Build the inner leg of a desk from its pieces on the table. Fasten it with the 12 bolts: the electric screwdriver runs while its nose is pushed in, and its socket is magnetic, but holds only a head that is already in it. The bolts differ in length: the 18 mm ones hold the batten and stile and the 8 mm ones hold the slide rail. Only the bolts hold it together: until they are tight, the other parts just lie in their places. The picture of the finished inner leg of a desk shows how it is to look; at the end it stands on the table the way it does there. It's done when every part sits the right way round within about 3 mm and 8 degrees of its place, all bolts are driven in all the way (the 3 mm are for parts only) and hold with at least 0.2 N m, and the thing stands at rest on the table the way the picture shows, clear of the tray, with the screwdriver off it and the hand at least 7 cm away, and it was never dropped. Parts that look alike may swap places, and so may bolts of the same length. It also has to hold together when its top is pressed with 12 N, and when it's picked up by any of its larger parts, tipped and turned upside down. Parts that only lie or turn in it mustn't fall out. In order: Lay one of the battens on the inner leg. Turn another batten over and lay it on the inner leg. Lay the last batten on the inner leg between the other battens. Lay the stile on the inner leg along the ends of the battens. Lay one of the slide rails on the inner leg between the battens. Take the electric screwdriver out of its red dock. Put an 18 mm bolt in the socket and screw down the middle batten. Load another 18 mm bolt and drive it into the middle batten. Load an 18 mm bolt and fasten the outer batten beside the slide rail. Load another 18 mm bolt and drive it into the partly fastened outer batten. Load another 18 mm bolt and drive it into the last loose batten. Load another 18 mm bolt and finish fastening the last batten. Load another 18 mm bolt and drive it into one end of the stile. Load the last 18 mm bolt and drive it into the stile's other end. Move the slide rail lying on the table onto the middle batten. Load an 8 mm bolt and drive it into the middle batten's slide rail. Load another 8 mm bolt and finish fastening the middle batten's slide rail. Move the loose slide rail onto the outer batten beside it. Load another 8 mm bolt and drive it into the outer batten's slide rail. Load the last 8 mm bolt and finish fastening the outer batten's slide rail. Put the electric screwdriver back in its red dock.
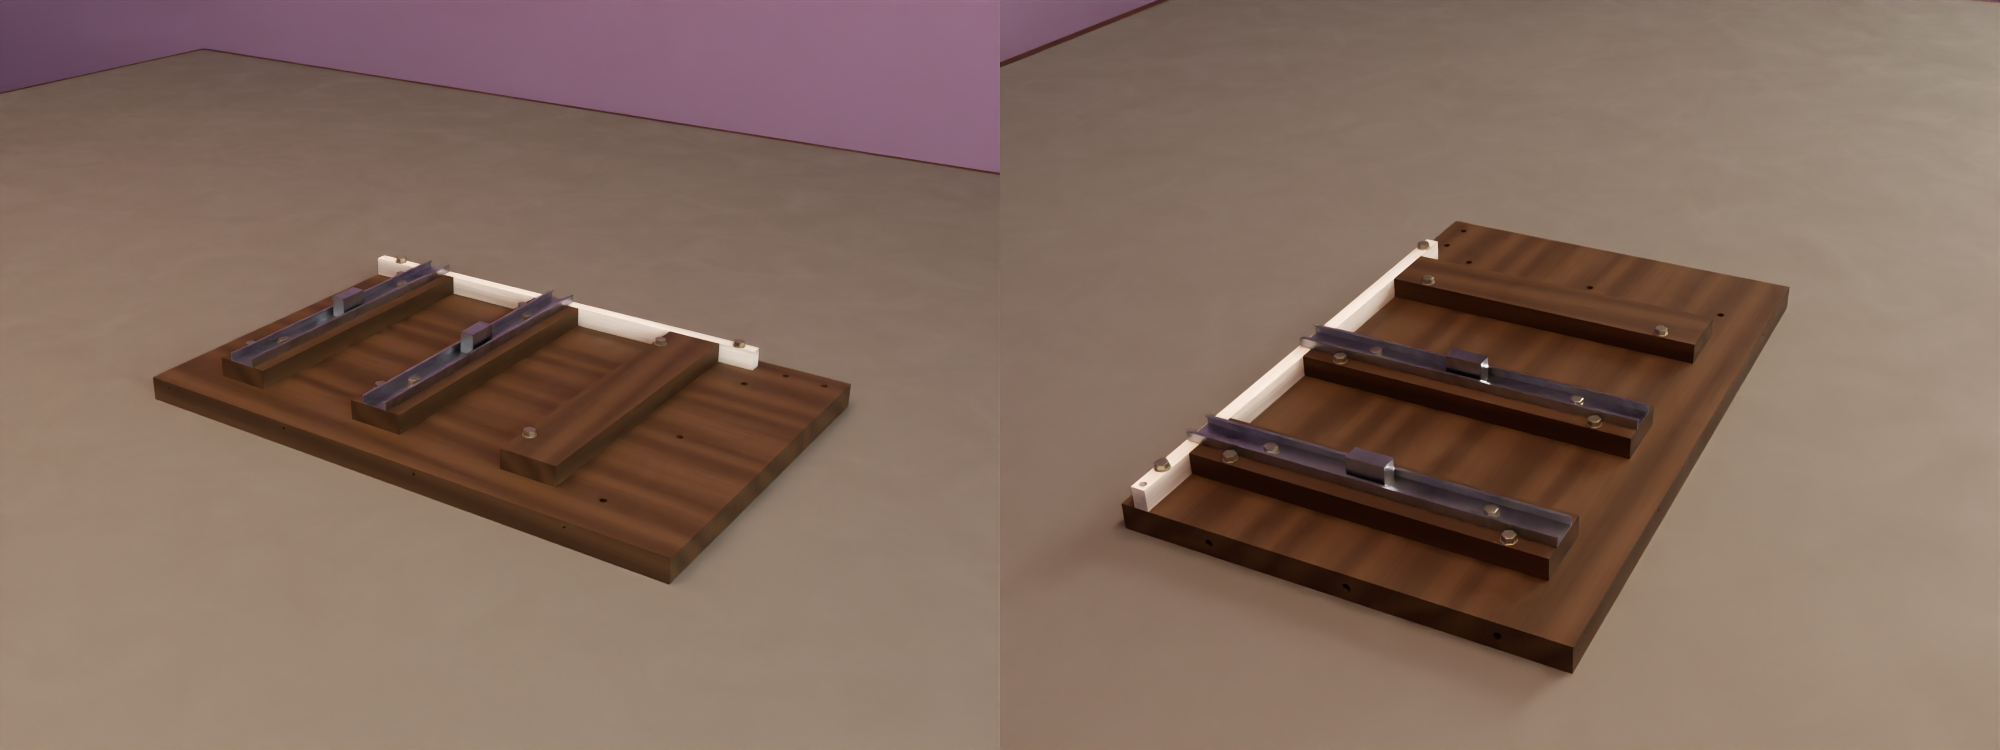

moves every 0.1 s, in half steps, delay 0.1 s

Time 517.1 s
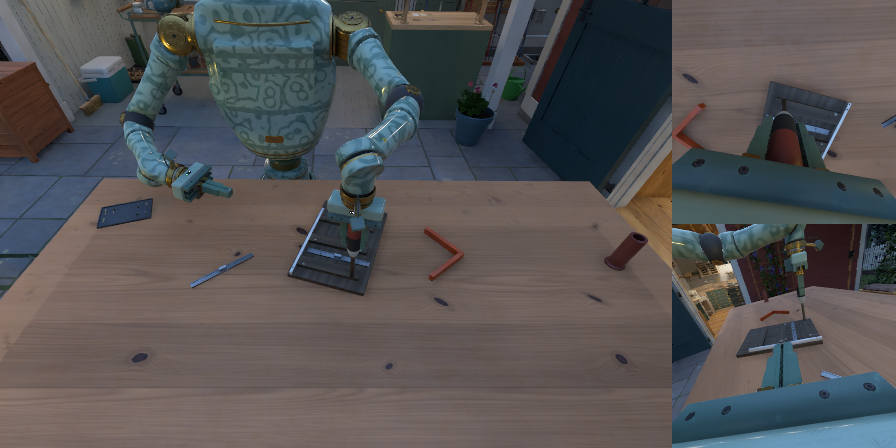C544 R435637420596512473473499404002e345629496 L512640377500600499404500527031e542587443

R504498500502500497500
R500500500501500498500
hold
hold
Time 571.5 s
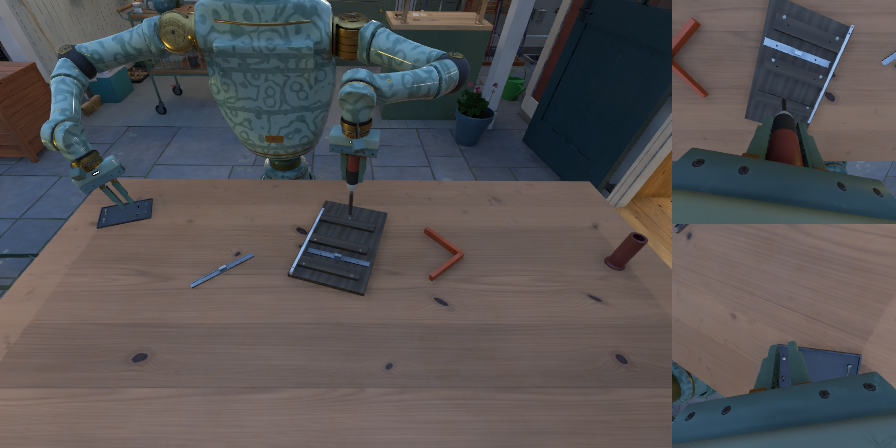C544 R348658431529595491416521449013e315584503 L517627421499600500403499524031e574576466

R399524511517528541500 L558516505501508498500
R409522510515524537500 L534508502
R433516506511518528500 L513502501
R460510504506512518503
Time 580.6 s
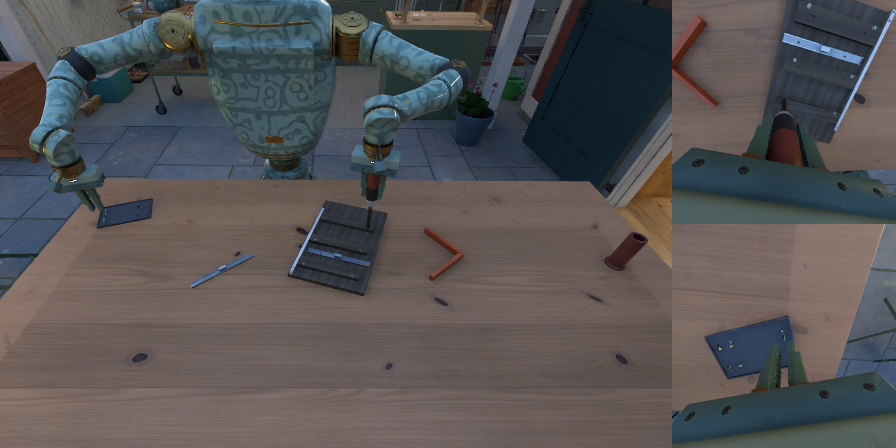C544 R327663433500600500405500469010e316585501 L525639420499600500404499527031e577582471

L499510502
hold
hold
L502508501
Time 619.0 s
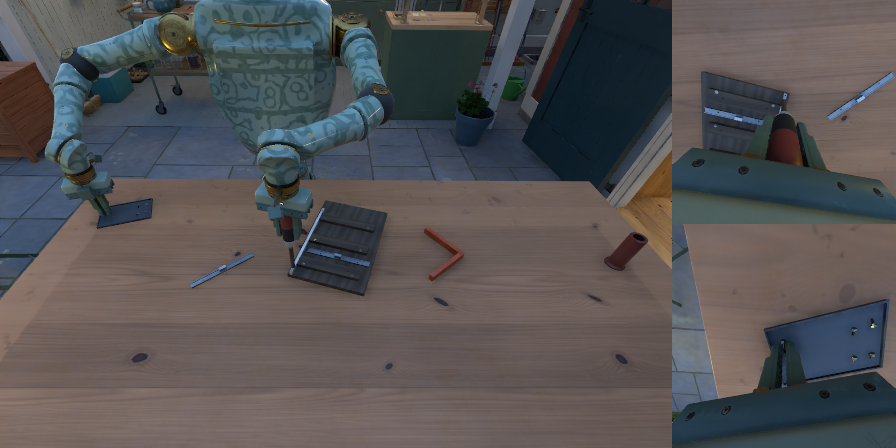C544 R325674440500600500595500531007e316586504 L475640384500600500404500527031e524585437

L500512500
hold
hold
R501500498500502500493
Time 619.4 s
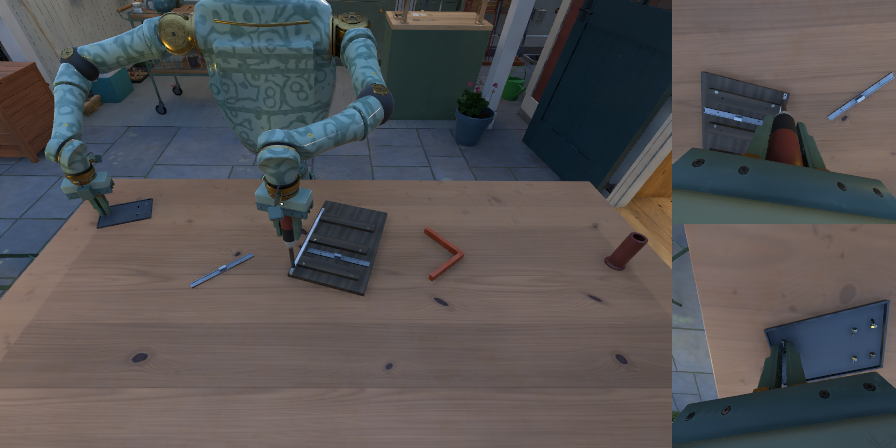C544 R325674440500600500595500531007e316586504 L475640384500600500404500527031e524585437

hold
R500500500
hold
hold
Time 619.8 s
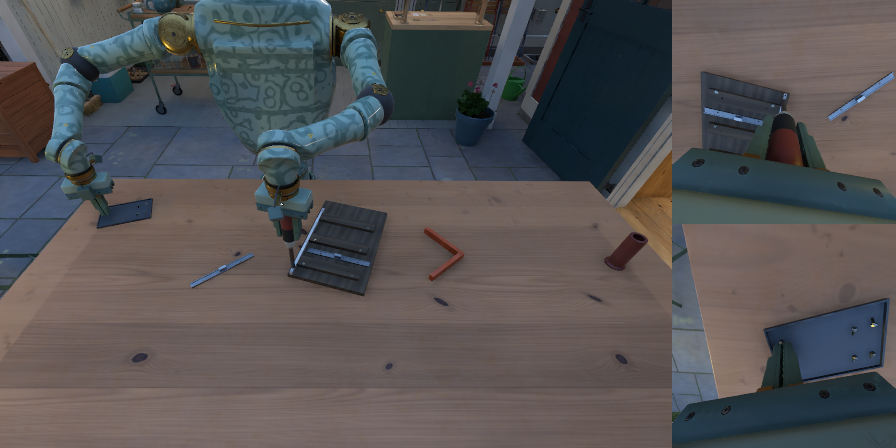C544 R325674440500600500595500530002e316586504 L474640384500600500404500526031e524585437

hold
hold
hold
hold
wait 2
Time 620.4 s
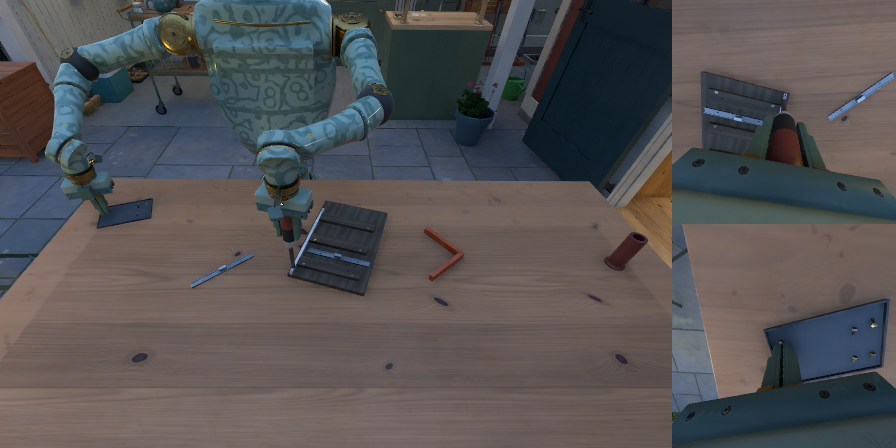C544 R325674440500600500595500530002e316586504 L475640384500600500404500527031e524585437

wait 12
R500496500
R498482499
R501466498500498500500
R507450497499492497500
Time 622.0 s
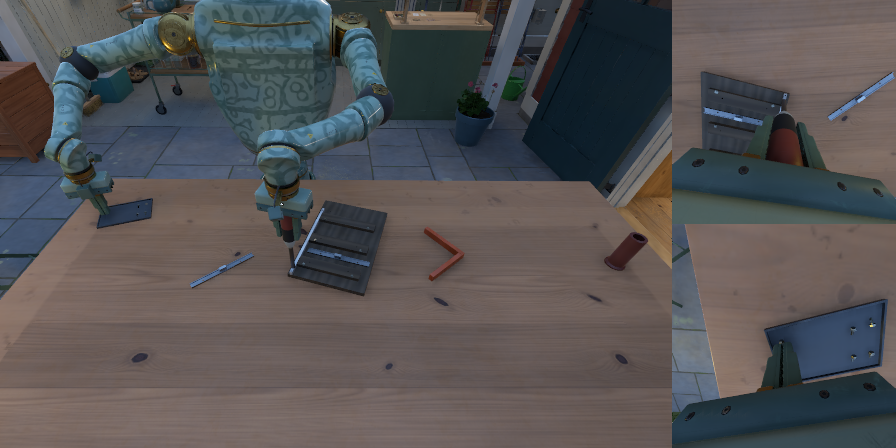C544 R325671440500600500595500530002e315584504 L475640384500600500404500527031e524585437

R517442496499484494500
R534454495497466489500
R547470492493450484500
R554482489490444482500 L502512501
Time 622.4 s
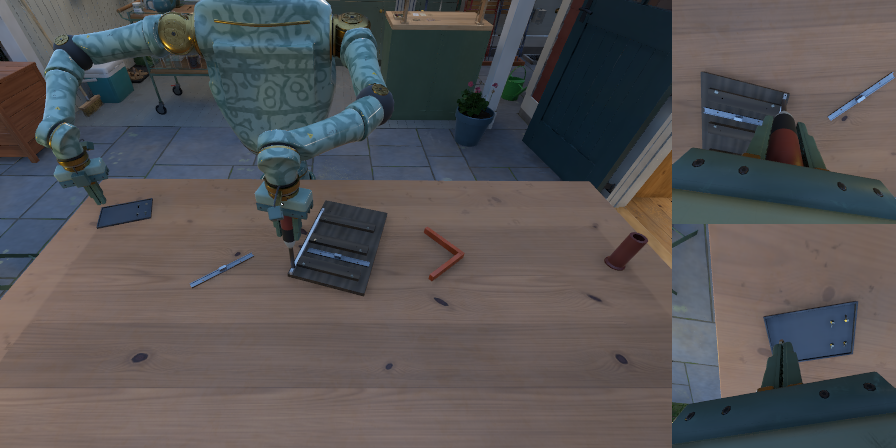C544 R330661439506600498588496548002e314578505 L475640384500600500404500527031e524585437

R557488488487442480500
R561490488484440481500
R563490489481438481500
R564490488478436482500
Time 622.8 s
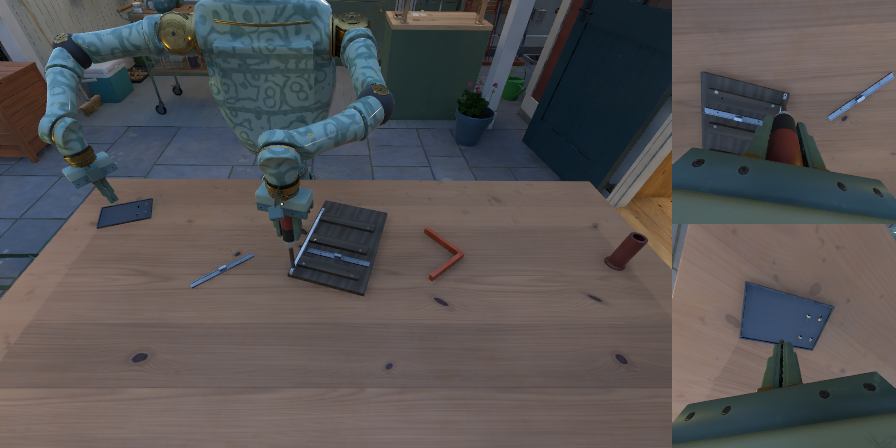C544 R343658436521597493557493582002e314578505 L475640384500600500404500527031e524585437

R564488488475438483500
R559488487474442484500
R557488491472444485500
R560488490469444486500
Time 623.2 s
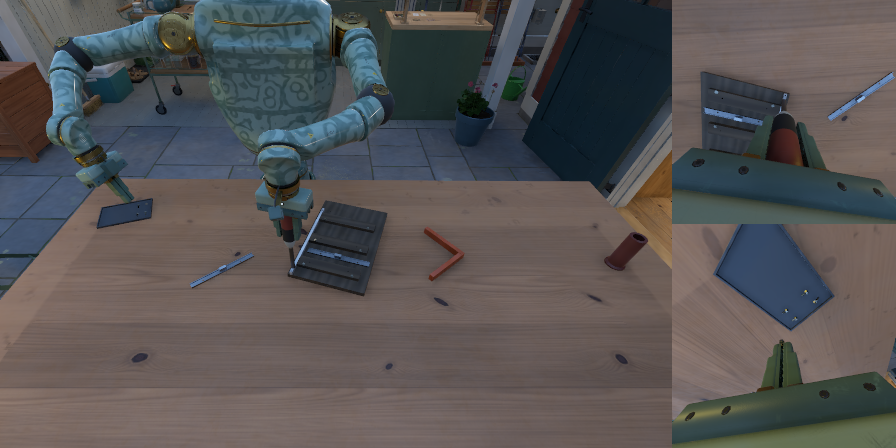C544 R356656434537592489515506599002e315581505 L475640384500600500404500527031e524585437

R561488488467444485500
R561488486464446485500
R561486486463448487500
R561486488461450488500 L500510500
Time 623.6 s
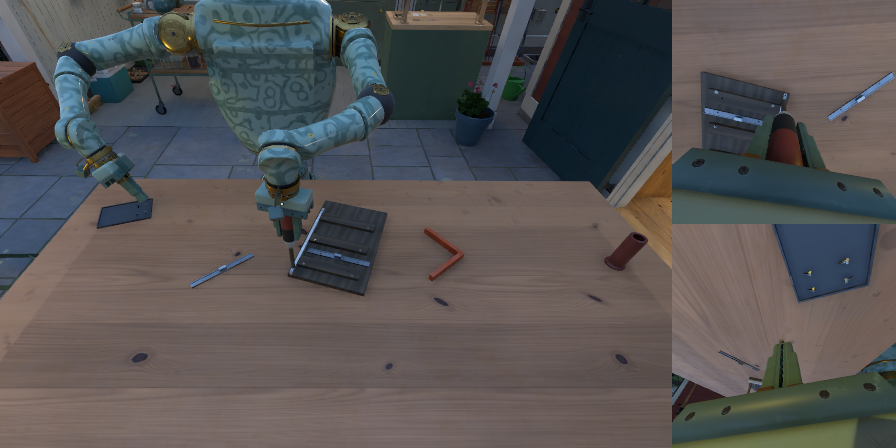C544 R369653432552584485476531592002e316585503 L475640384500600500404500527031e524585437

R560486490458450488500
R560486490453450488500
R558486489452452490500
R556486490451456491500
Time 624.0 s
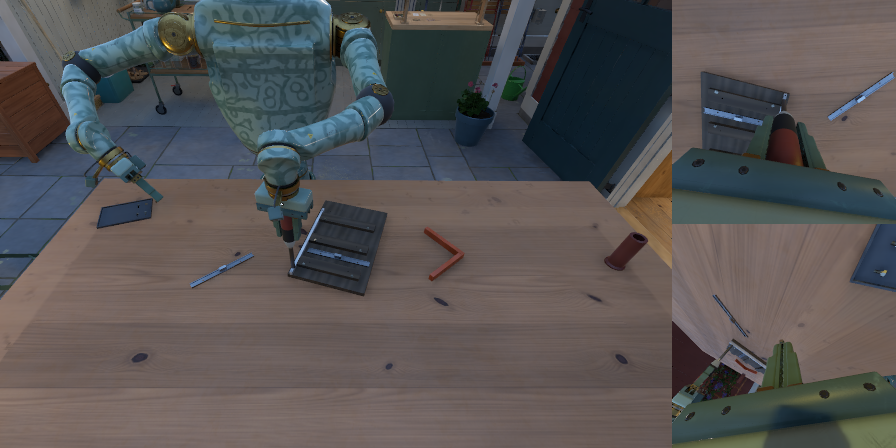C544 R382650430565574481450560562002e317591502 L475640384500600500404500527031e524585437

R556486490451458491500
R558486489450458490500
R558486489447460491500
R558486489447464491500
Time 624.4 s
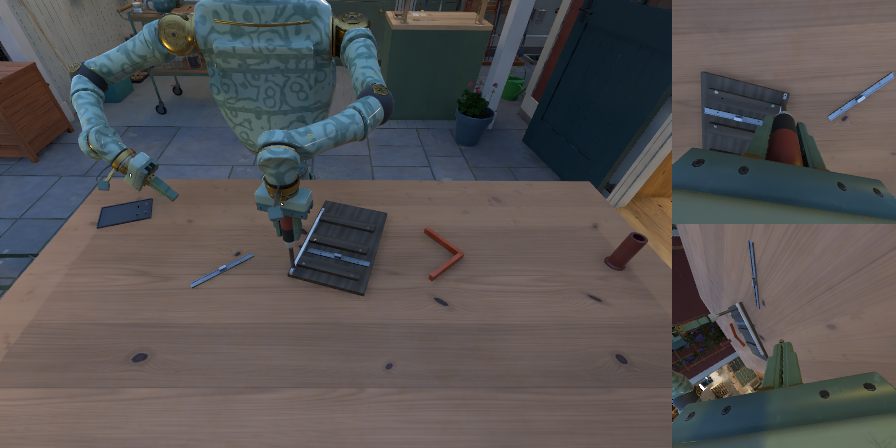C544 R395647427576561478441579517002e320598501 L475640384500600500404500527031e524585437

R557486491446466493500
R556486490443468493500
R557486488439470493500
R559486487437472492500
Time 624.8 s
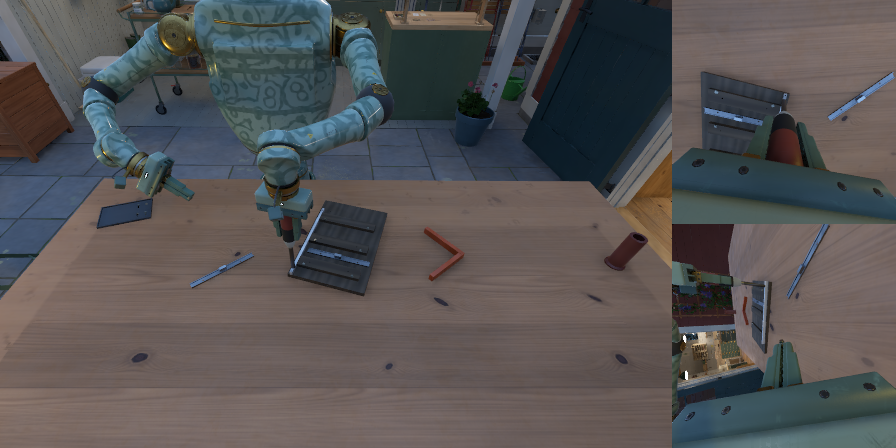C544 R407644425585548476447579469002e325608499 L475640384500600500404500527031e524585437

R560486490439474493500
R557486491438478495500
R555484491439480496500
R555486491438482495500
